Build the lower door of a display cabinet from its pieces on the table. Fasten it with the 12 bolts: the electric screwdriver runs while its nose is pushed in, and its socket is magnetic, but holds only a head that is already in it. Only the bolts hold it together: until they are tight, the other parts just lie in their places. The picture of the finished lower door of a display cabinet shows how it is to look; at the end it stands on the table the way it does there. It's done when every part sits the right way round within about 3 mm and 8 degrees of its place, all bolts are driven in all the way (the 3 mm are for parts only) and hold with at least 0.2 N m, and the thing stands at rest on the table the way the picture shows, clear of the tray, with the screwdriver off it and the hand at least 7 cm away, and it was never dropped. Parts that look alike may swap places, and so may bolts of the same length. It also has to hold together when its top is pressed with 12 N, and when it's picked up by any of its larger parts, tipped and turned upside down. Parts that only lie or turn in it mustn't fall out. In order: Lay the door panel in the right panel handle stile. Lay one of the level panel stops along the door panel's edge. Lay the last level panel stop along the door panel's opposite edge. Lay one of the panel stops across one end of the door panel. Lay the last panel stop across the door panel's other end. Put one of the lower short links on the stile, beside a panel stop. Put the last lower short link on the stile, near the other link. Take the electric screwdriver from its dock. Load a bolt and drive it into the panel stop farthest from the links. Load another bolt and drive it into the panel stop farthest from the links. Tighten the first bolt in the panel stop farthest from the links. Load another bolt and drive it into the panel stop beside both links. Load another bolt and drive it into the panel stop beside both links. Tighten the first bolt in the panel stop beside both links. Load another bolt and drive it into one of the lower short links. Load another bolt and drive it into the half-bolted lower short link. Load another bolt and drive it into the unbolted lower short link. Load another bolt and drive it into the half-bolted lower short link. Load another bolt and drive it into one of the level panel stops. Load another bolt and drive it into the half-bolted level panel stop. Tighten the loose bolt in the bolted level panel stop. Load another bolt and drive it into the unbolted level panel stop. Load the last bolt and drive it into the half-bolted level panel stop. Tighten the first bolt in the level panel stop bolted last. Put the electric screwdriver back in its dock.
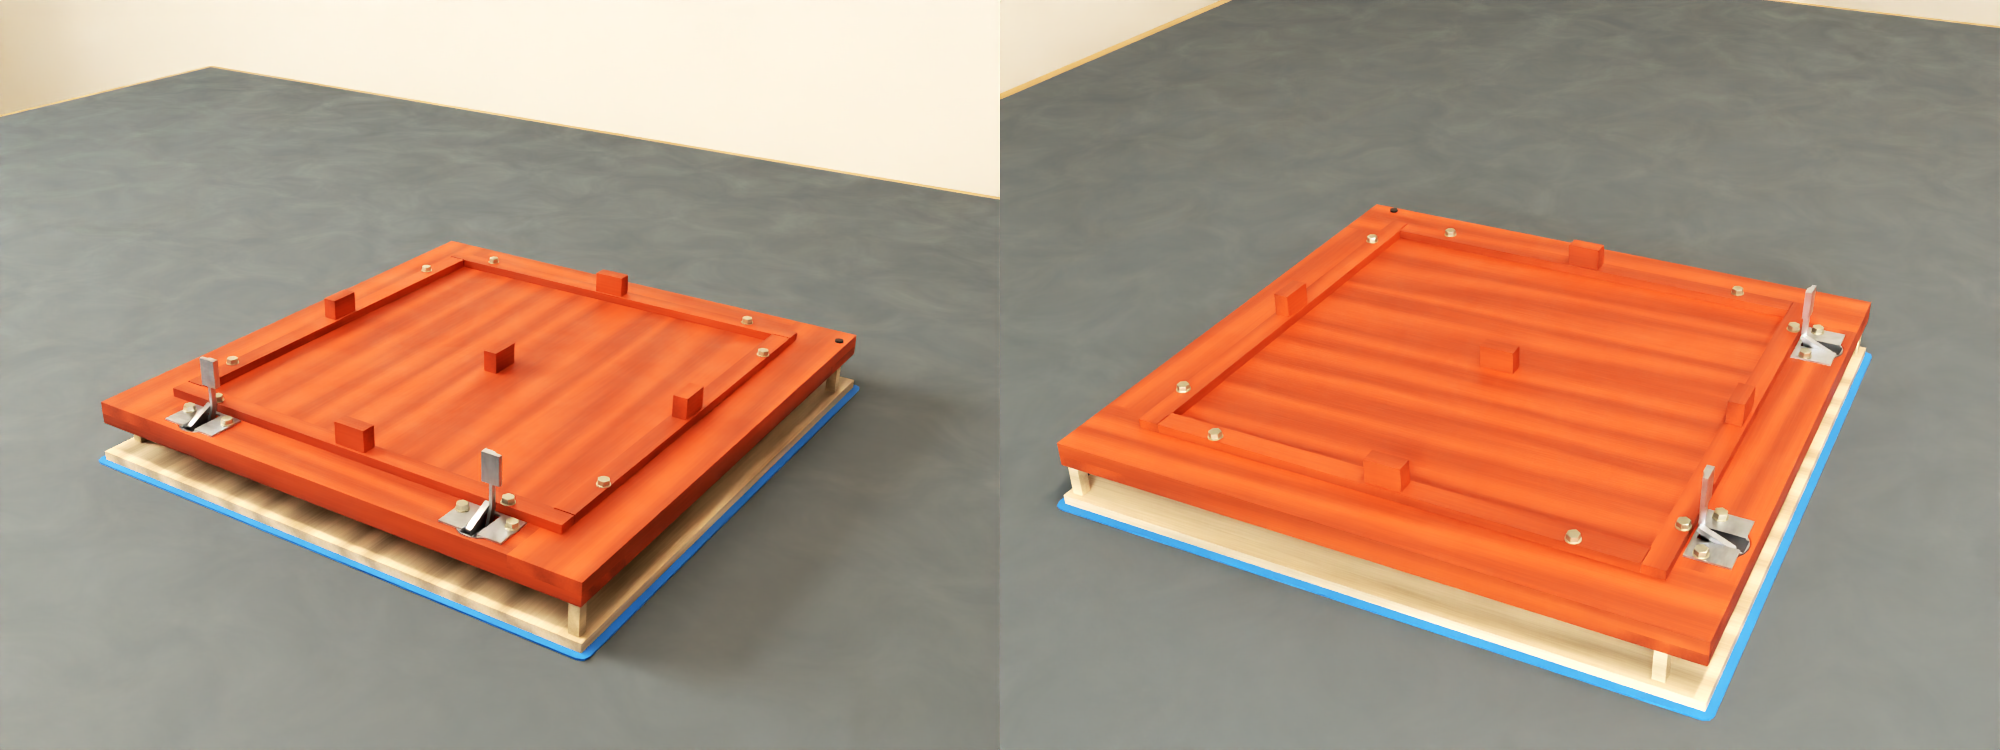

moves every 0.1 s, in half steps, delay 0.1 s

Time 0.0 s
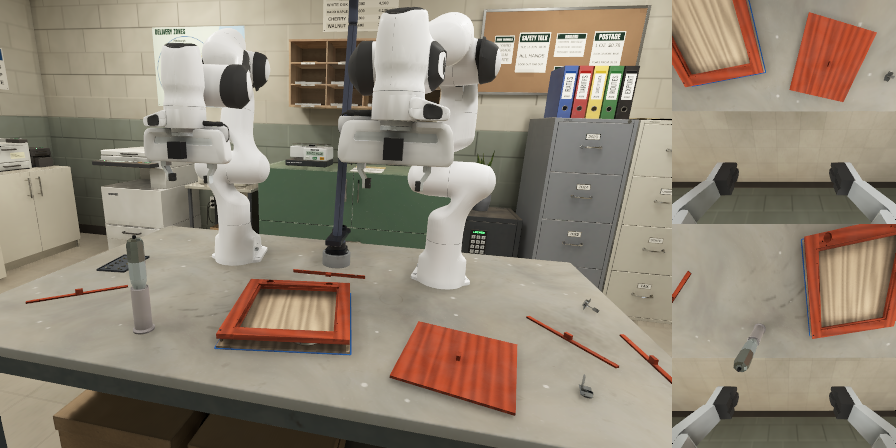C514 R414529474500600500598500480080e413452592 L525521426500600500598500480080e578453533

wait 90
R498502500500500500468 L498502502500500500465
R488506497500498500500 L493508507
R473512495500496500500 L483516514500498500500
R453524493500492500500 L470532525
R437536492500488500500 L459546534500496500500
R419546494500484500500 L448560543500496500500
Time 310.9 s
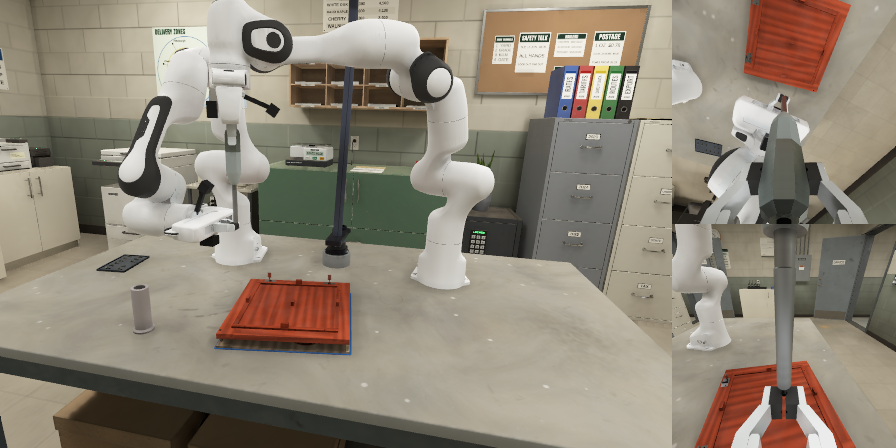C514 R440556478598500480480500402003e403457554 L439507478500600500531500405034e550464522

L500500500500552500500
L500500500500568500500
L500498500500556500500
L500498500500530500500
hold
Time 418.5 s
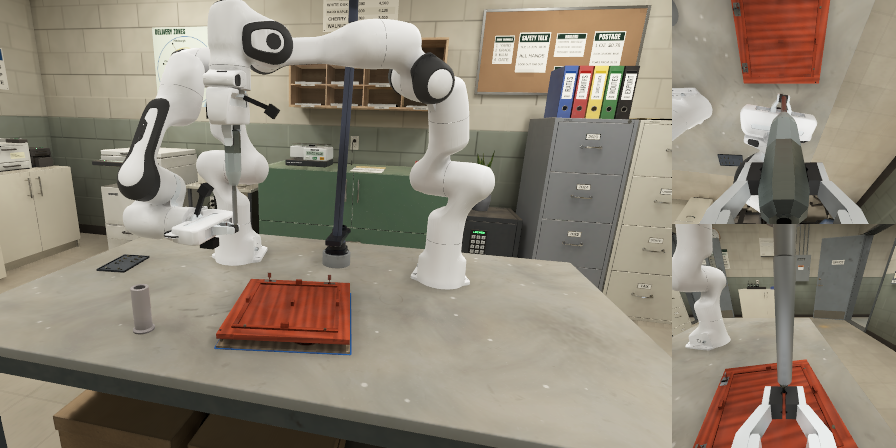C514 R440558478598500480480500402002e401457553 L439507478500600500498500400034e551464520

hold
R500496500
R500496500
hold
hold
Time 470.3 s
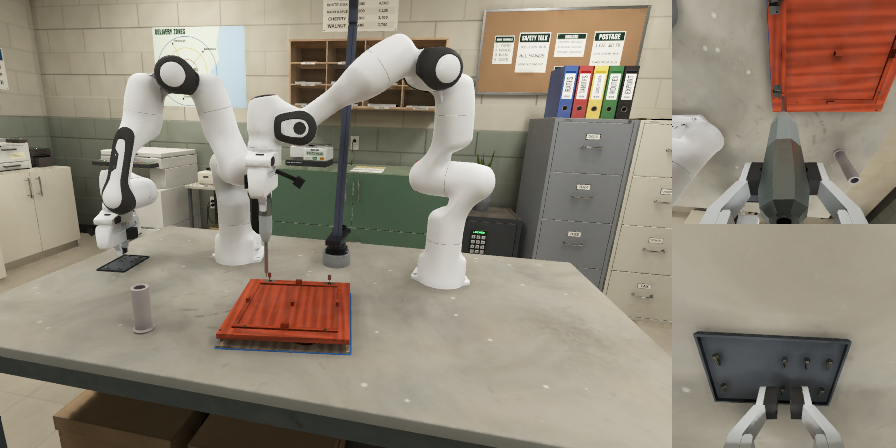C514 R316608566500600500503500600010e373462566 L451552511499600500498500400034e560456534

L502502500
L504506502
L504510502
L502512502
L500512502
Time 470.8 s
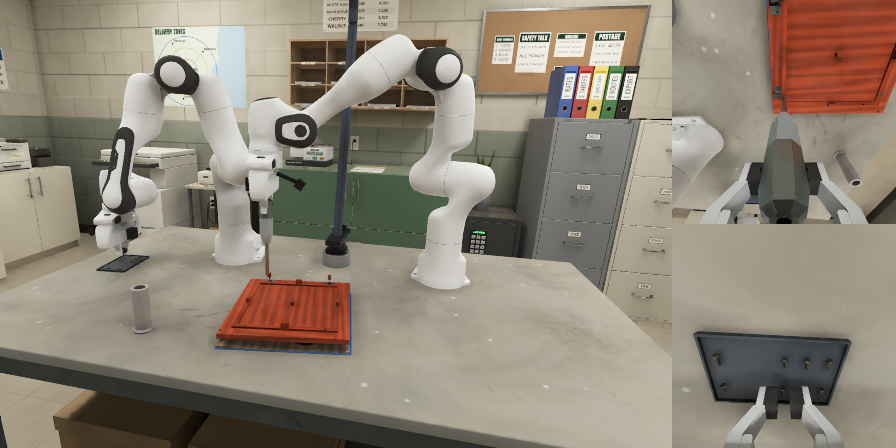C514 R316608566500600500503500600010e373462566 L452554511499600500498500400034e560457534

L500510504
L500508504
L500508502
L500508500
hold
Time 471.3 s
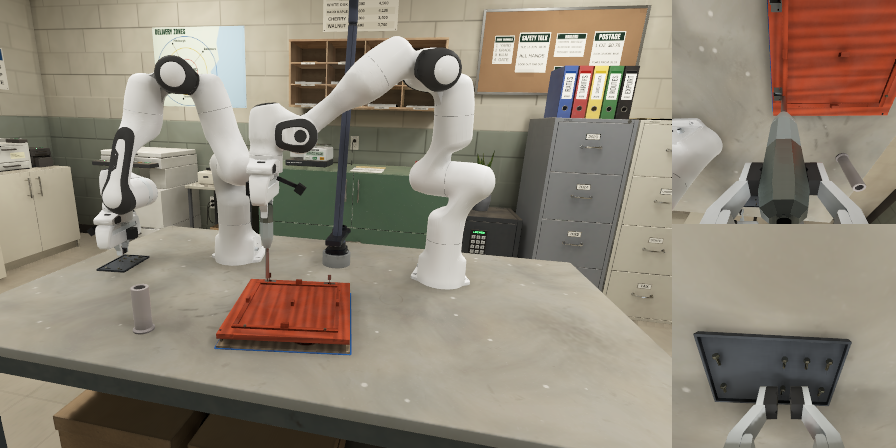C514 R316608566500600500503500600010e373462566 L452557512499600500498500400034e559457532

L500504500
hold
hold
hold
hold
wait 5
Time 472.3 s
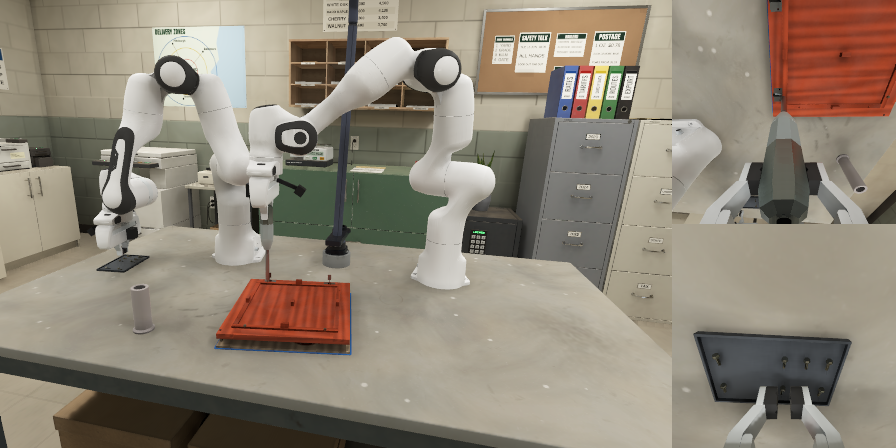C514 R316608566500600500503500600010e373462566 L452558512499600500498500400034e559457532

hold
hold
hold
L500500500
L500504500
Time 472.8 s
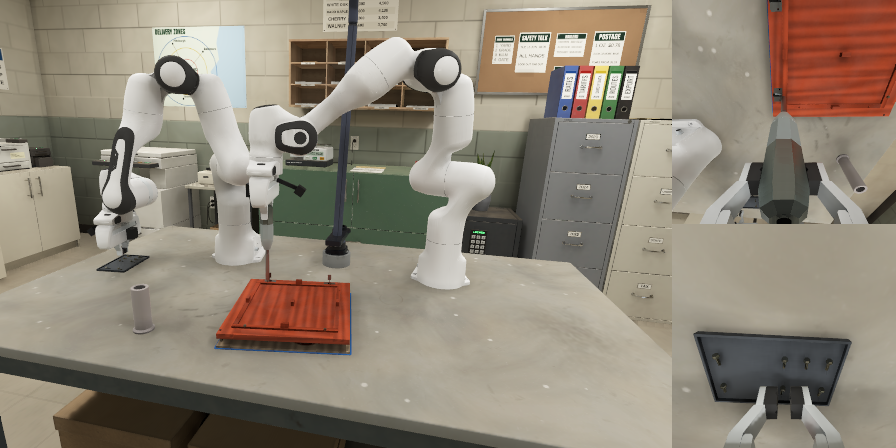C514 R316608566500600500503500600010e373462566 L452558512499600500498500400034e559457532

L500508500
L500508502
L500510502
L500510500
L502510500
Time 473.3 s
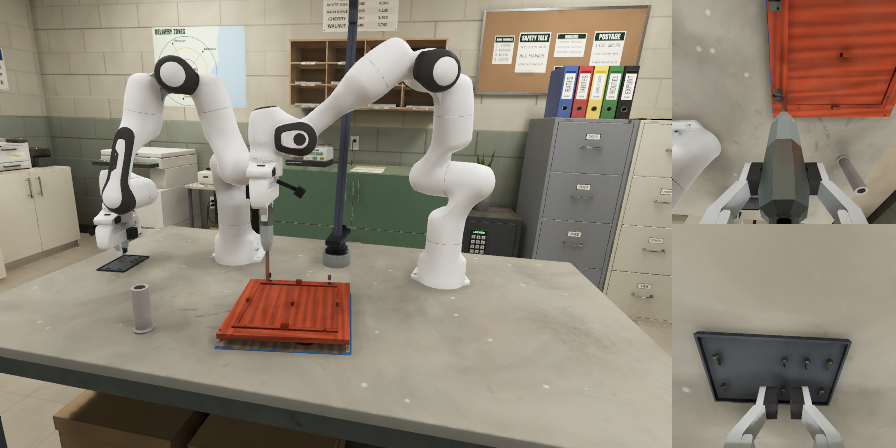C514 R316608566500600500503500600010e373462566 L451559512500600499498499400034e558458531

hold
hold
hold
hold
L500508500
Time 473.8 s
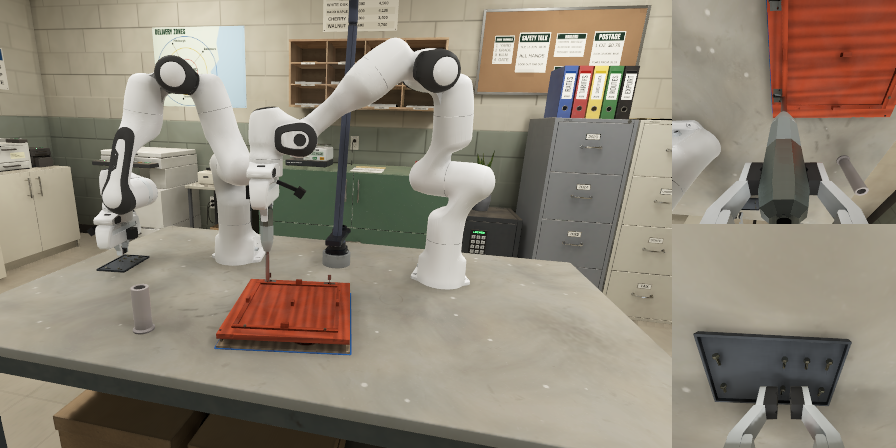C514 R316608566500600500503500600010e373462566 L452559512500600499498499400034e558458531

hold
hold
hold
hold
hold
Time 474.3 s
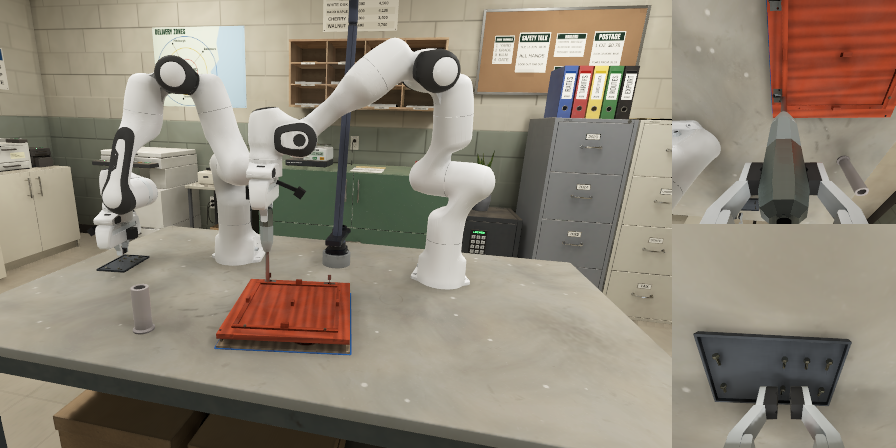C514 R316608566500600500503500600010e373462566 L451559512500600499498499400034e558458531

hold
hold
hold
hold
hold
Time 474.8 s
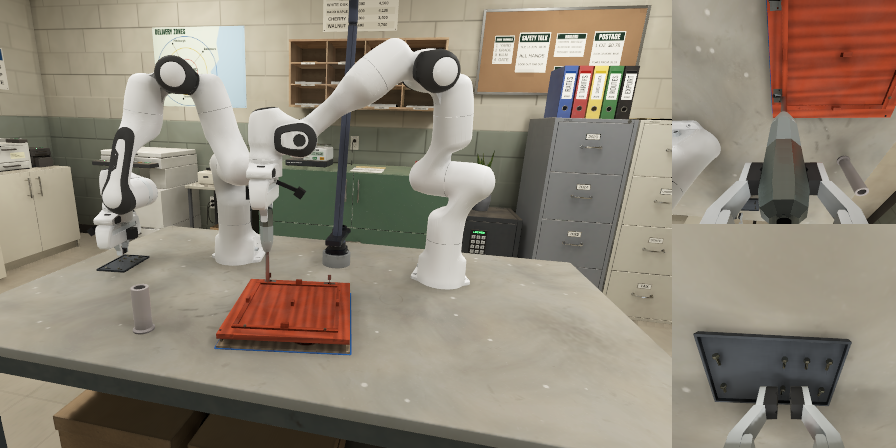C514 R316608566500600500503500600010e373462566 L451559512500600499498499400034e558458531

hold
hold
hold
hold
hold
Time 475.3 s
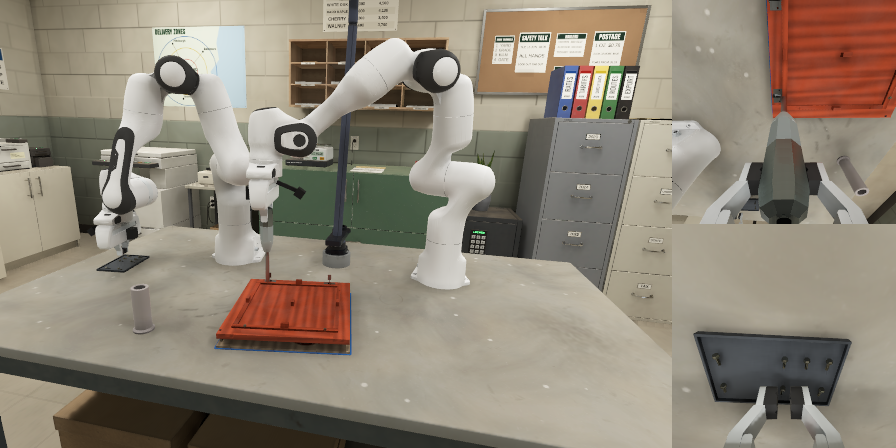C514 R316608566500600500503500600010e373462566 L451559512500600499498499400034e558458531

hold
hold
hold
hold
hold
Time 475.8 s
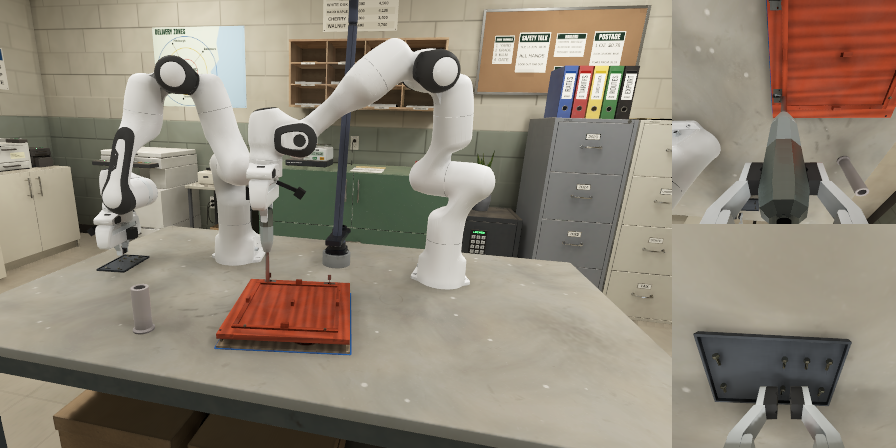C514 R316608566500600500503500600010e373462566 L451560512500600499498499400034e558458531

hold
hold
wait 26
R500502500500502500500
R500508500500506500500 L502508500
R500516498500512500500 L502510500
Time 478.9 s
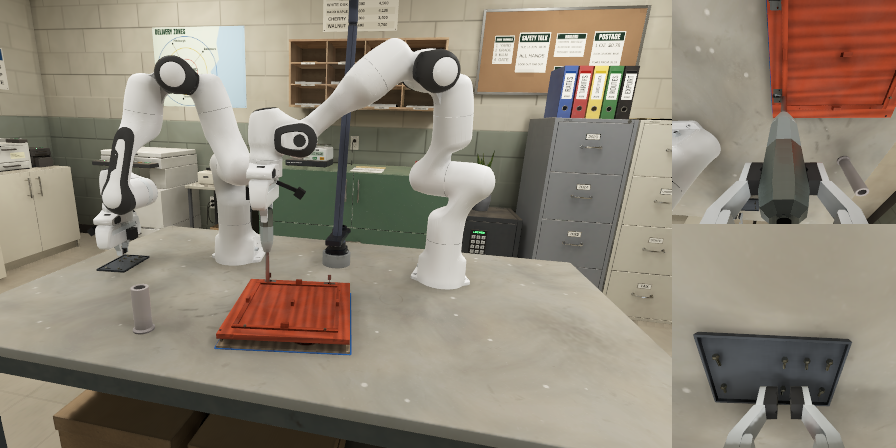C514 R316608566500600500504500600010e373462566 L451560512500600499498499400034e558458531

R500524498500516500500
R500526498500516500500 L500508500
R500524500500510500500
R498518500500504500500
R500512500 L502508502
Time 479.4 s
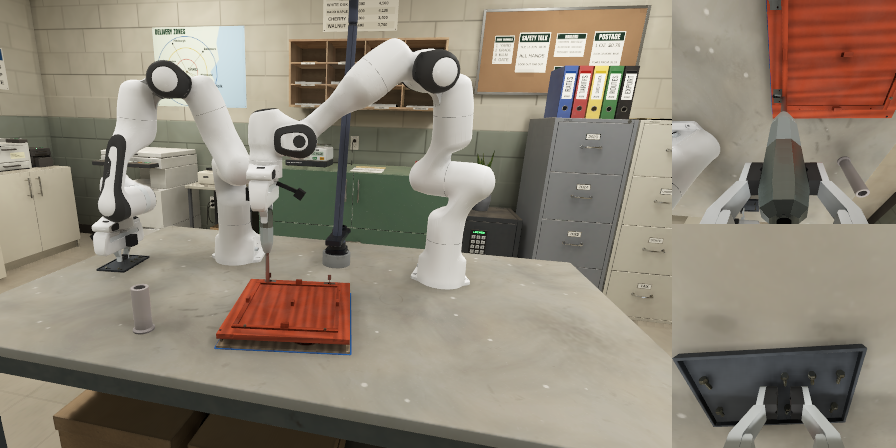C514 R316614566500600500515500599010e367465564 L451560512500600500498500400034e558458531

R500506500
hold
L502508500
hold
hold
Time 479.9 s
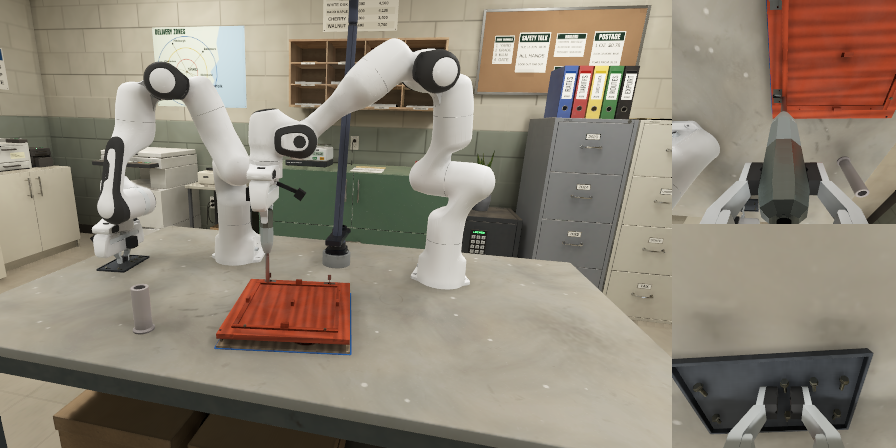C514 R316615566500600500515500599010e366467564 L452560512500600499498499400034e558458531

L500508500
hold
hold
hold
hold
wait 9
